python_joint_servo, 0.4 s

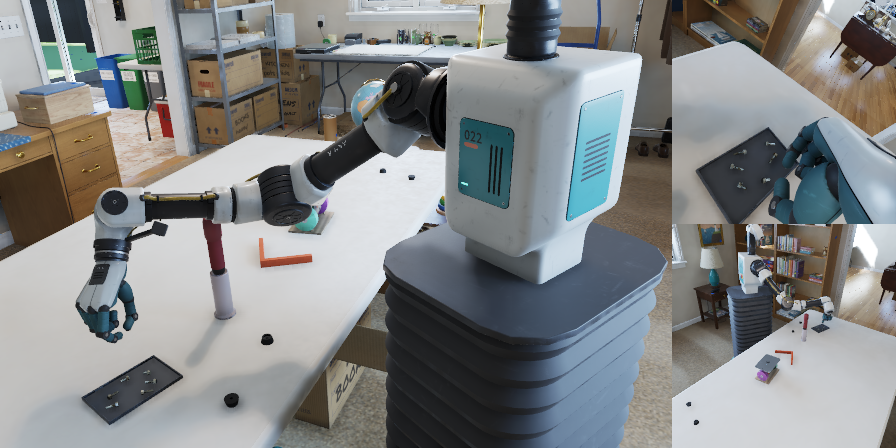R joints 28 44 68 76 -83 -51, 483 -459 89, -9 15 -98, 78 63 3, 4, tips 17 33 106, 18 61 108, 7 43 74, -10 40 66, -21 39 60. Torso joints 357. Base. Camera 630 437 682, -52 -74 -43, -81 59 -4
arm.servo_j([0.481, 0.775, 1.188, 1.326, -1.451, -0.883])
arm.gripper.move(0.004)
arm.move_thumb(0.017, 0.033, 0.106)
arm.move_index(0.018, 0.061, 0.108)
arm.move_middle(0.007, 0.043, 0.074)
arm.move_ring(-0.010, 0.040, 0.066)
arm.move_little(-0.021, 0.039, 0.060)
torso.move(0.357)
base.move(0.000, 0.000, 0.000)

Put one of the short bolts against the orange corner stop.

arm.servo_j([0.494, 0.714, 1.076, 1.272, -1.420, -0.986])
arm.move_index(0.017, 0.061, 0.107)
